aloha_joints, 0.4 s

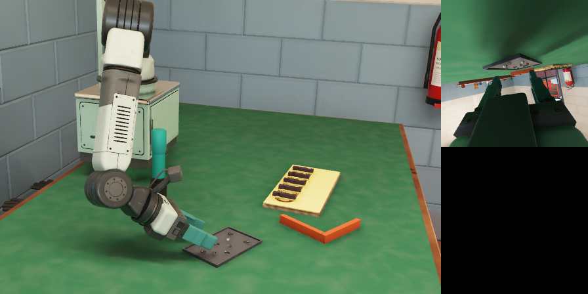R joints 66 74 -8 84 69 71 22, 323 -415 44, 69 49 -54, -57 82 0, 61. Camera 577 -1385 552, -21 93 -31, 97 24 4
[1.149, 1.288, -0.135, 1.463, 1.204, 1.245, 0.377, 0.65]

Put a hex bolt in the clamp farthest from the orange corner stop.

[1.238, 1.401, -0.077, 1.387, 1.257, 1.318, 0.342, 0.50]
